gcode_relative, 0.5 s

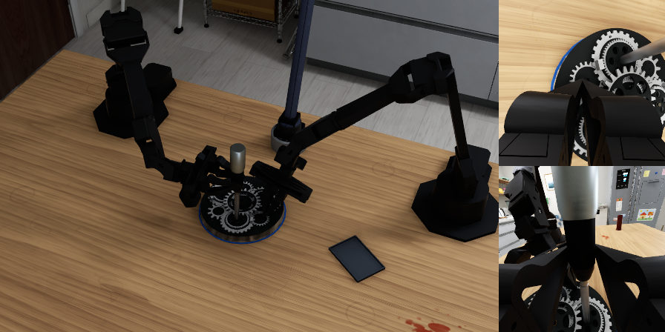R 334 6 158, -11 99 -4, 99 11 -3, 29. L 294 59 37, 41 -23 -88, -5 -97 23, 0. Camera 1323 502 1231, -66 -31 -68, -41 91 -1

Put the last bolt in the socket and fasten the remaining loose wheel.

T1 G91 G1 X-0.1 Y0.1 Z1.1 A0.0 B0.0 C0.0 S18.1
